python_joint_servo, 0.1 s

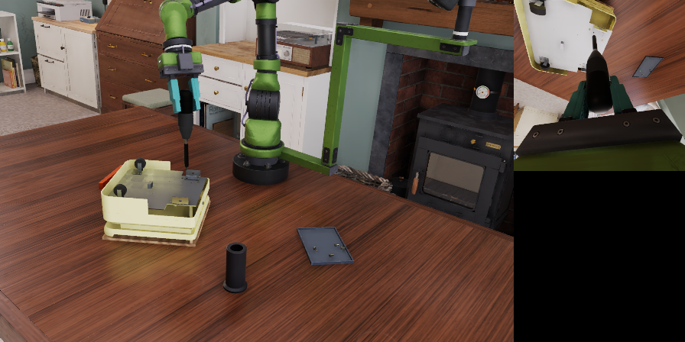R joints -34 -13 -41 115 -6 81 -102, 312 21 1033, 16 39 -91, -92 39 0, 37. Camera 1057 870 1362, -70 -59 -40, -66 75 5
arm.servo_j([-0.600, -0.224, -0.709, 2.002, -0.110, 1.416, -1.774])
arm.gripper.move(0.037)

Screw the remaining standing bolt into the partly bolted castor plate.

arm.servo_j([-0.602, -0.210, -0.718, 1.989, -0.103, 1.422, -1.786])
arm.gripper.move(0.028)
